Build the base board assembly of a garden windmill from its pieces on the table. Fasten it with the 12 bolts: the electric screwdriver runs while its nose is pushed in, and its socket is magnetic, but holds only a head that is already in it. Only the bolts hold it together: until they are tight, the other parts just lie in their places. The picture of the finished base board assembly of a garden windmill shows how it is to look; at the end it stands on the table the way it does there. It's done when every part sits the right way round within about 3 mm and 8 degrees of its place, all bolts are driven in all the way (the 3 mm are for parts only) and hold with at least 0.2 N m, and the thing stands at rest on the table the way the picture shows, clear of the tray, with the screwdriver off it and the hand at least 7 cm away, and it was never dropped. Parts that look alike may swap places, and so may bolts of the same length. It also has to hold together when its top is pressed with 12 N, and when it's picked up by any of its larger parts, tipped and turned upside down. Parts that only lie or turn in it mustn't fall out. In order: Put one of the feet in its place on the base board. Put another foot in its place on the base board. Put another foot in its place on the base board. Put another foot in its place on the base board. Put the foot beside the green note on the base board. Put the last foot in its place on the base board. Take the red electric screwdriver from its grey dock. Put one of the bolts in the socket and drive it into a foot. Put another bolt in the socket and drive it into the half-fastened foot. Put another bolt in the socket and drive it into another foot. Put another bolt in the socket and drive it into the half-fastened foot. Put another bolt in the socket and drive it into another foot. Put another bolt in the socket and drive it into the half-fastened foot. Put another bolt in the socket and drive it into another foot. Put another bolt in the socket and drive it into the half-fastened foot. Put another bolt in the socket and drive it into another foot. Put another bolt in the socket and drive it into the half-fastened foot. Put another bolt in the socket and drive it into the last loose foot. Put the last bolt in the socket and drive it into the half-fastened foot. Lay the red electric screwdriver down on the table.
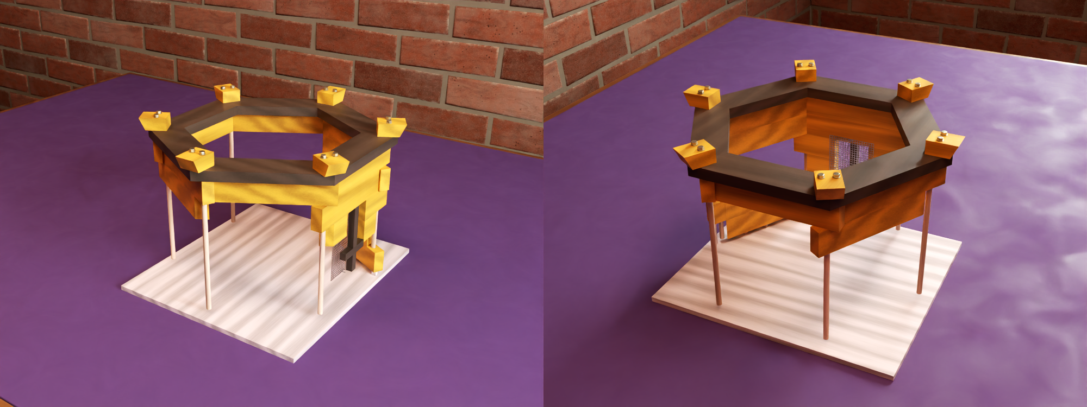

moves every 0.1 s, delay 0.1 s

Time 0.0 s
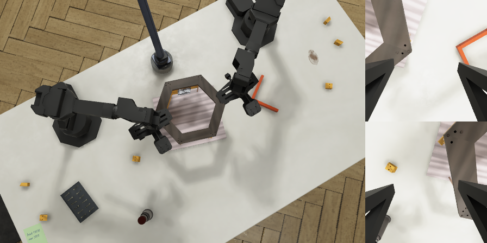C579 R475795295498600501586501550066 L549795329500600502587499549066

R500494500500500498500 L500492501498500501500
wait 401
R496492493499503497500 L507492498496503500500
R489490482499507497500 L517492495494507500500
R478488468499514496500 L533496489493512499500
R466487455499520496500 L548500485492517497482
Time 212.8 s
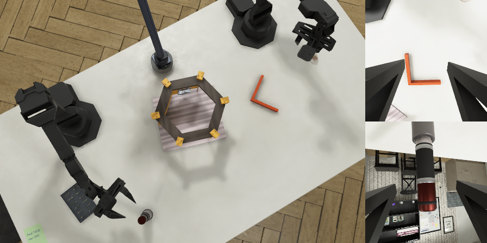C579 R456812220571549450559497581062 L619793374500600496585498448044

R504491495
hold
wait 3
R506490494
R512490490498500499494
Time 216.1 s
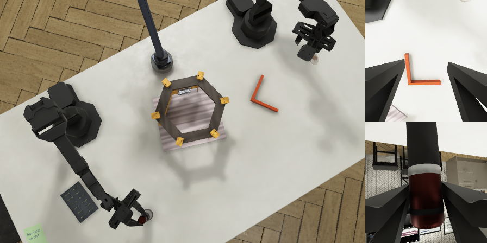C579 R469812210571549450559497581030 L619793374500600496585498448044

R502444500495499496500
R501431502
R500426502
R500427502493500498500
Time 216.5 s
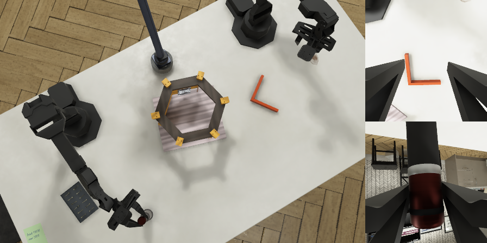C579 R470804210572549451559495581030 L619793374500600496585498448044

R500431502
R499436502
R499443503
R499451502494499498500
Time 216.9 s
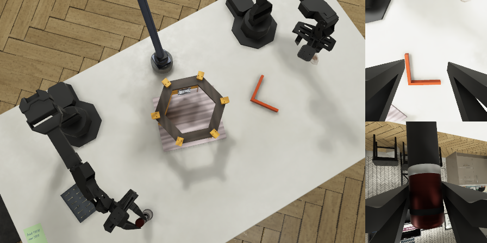C579 R470790210571549450559496581030 L619793374500600496585498448044

R499459502
hold
hold
hold
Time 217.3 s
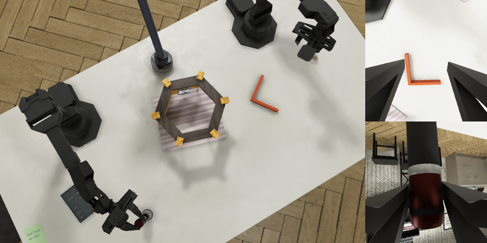C579 R470786210571550450558497581030 L619793374500600496585498448044

hold
hold
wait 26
R499471503 L499496496498498500500
R502462507495499496500 L493496485495494502500
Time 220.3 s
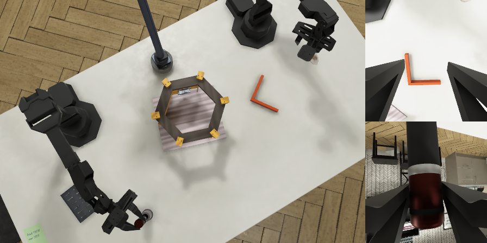C579 R470786210571549450558497581030 L619793374500600496585498448044

R508450513495497496500 L486495471491489505500
R519440524495494496500 L475493456487482510500
R529437535495491496500 L466492447485477515518
R536438546495488497500 L458489441486473520500
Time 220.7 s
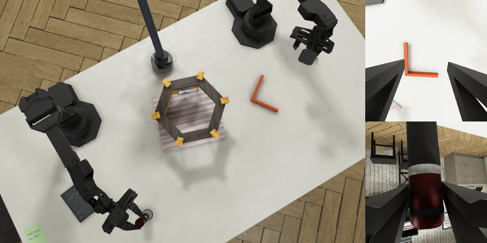C579 R471781212572550452557496582030 L616793368495599489591500459044

R538440553495487497500 L452487439487471524500
R536442557495488497500 L448484440490471527500
R533443559495488497500 L444482444492471529500
R529444559495489497500 L443479448496471531500
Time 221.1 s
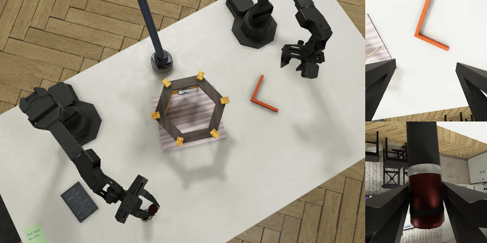C579 R484770226578550462546496589030 L601791350478594473597521491062

R525446559495489497500 L441477452499471533500
R521448561495490496500 L439476456502471536500
R519451565496490496500 L437476459505472537500
R516453568496490496500 L435474461508472539500
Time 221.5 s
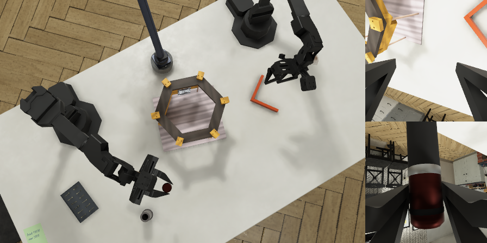C579 R495761243581552471535497594030 L583787335457582462581553524062

R513455570497490495500 L434472463511474540500
R508457571497490495500 L434468467515475541500
R504458571497491494500 L435466471517477541500
R501460571497491494500 L437466474520479541500
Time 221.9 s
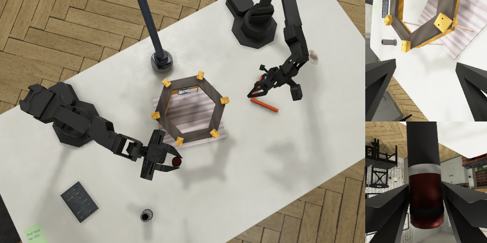C579 R502755264583552481525497597030 L562781324438565456539574555062

R499463571497491494500 L437467477522481540500
R497470569498491494500 L438468479525482540500
R495476565498492495500 L439469482527483539500
R493482557499493495500 L441471485528485538500
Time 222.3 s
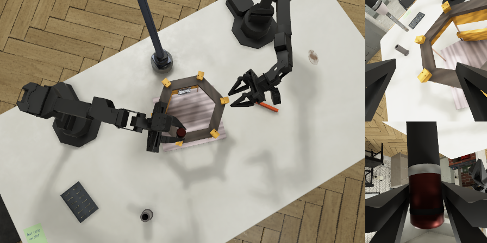C579 R505750286585552489515497599030 L542773316424546455490561579062

R492489546499494495500 L444472488527488536500
R491493531 L449474490524490531500
R491494517 L455477491520493525500
R492491507 L465482492512495517500
